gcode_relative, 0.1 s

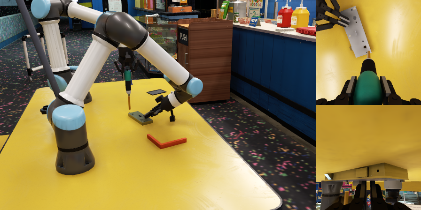R 422 -47 38, -76 37 -54, -44 -90 0, 6. L 336 58 236, 0 0 -100, -100 0 0, 34. Camera 168 -1567 618, 19 93 -32, 98 -21 -3

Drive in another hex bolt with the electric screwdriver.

T1 G91 G1 X0.0 Y0.0 Z0.0 A0.0 B0.0 C0.0 S7.8
T2 G91 G1 X0.0 Y0.6 Z-4.1 A0.0 B0.0 C0.0 S24.4
